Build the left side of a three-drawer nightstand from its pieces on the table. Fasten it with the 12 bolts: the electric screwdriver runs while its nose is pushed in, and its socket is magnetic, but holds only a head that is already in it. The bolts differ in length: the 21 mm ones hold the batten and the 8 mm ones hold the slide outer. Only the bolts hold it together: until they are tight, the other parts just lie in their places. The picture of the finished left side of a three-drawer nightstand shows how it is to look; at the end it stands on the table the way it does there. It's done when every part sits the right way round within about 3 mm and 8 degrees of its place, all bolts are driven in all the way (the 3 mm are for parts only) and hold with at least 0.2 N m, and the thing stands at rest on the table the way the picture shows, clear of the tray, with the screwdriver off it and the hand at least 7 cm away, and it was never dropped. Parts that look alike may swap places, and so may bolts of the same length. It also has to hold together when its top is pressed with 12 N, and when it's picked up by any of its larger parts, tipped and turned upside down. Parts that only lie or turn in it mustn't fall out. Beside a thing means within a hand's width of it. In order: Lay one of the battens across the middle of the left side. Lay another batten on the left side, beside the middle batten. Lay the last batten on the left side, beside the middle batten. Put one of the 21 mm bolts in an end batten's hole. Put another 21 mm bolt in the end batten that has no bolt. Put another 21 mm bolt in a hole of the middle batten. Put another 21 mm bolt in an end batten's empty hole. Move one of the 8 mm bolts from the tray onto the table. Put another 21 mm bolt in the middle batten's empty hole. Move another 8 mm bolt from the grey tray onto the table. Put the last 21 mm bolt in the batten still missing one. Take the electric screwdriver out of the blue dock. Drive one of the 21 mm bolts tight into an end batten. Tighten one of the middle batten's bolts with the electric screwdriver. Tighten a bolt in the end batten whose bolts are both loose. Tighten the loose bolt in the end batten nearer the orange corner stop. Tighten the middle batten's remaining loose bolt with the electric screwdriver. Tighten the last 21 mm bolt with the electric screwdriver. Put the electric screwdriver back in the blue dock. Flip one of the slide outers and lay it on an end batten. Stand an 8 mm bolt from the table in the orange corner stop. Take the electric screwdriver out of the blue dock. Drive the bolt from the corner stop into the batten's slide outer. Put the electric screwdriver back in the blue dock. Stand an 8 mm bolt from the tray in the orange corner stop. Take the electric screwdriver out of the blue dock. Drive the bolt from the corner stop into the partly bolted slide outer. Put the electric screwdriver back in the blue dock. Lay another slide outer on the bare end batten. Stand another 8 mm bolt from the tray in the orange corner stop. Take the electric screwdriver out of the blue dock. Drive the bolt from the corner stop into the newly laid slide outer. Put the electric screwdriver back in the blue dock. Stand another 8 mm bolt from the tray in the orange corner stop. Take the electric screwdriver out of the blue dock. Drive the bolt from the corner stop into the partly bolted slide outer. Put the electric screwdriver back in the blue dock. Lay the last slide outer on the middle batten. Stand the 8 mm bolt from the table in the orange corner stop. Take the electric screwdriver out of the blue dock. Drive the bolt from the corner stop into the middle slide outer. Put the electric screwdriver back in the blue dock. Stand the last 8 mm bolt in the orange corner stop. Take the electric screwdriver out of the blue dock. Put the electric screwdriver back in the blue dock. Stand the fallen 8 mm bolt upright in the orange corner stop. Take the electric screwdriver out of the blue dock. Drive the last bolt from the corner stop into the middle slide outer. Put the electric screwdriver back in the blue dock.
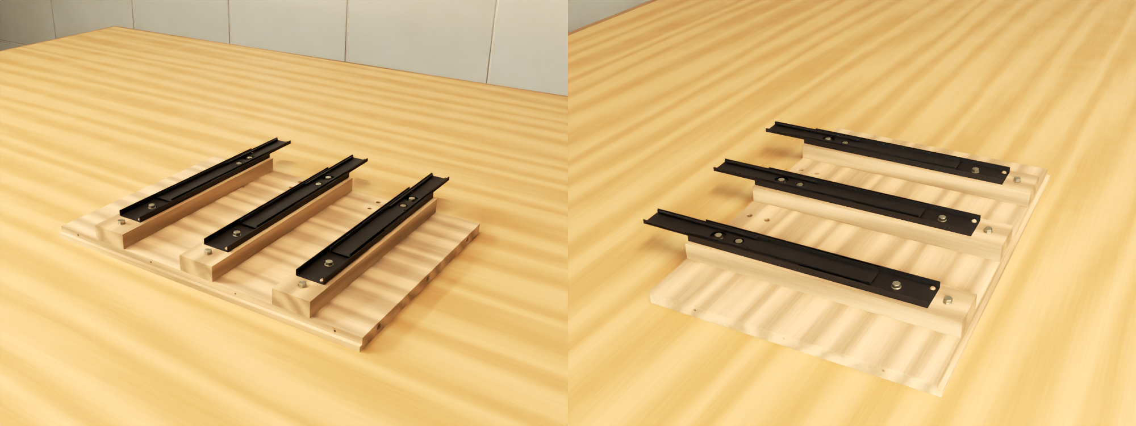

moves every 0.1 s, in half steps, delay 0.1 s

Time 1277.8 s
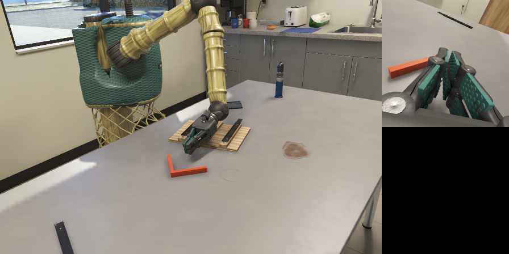C525 R487637496443527422419500559005e513519603

R467504456498500502500
R470504458
R472502462500500500500
R473502468e488504471
R478500477
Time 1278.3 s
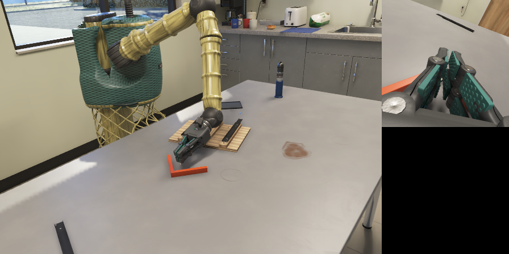C525 R480638485443527423420499559005e511522596

R486498484
R493498493
hold
hold
hold
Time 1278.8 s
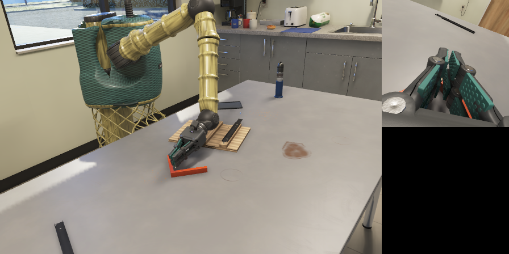C525 R476638481443527423419499559005e510523593

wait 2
R500500500
R500502500
R500504500
R500506500
R500506500
R498506500
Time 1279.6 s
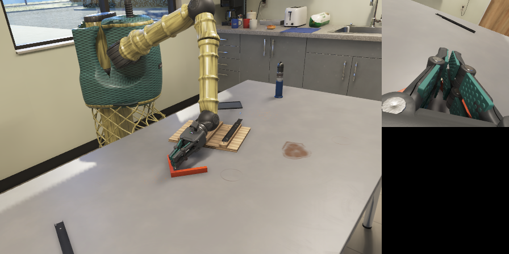C525 R476639481443527423420499559005e510524592

R498506500
R500504502
R502504502
R500504500
R498504500
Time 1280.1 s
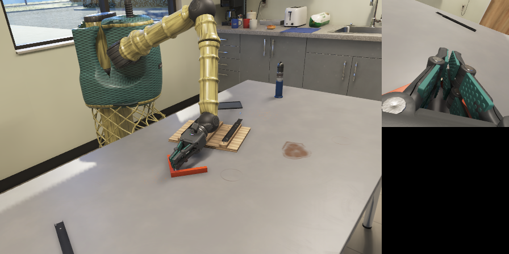C525 R477641481443527423419499559005e511526592

R498502502
R498502502
R498502502
R500498500
hold
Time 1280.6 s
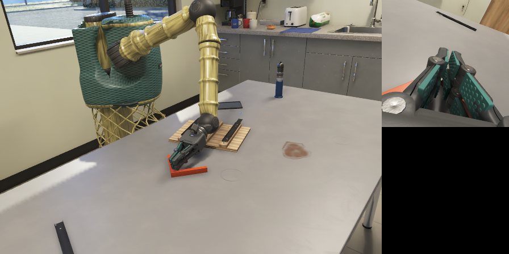C525 R476642481443527422419500559005e511526592

hold
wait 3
R498498502
R498496502
R500494500
hold
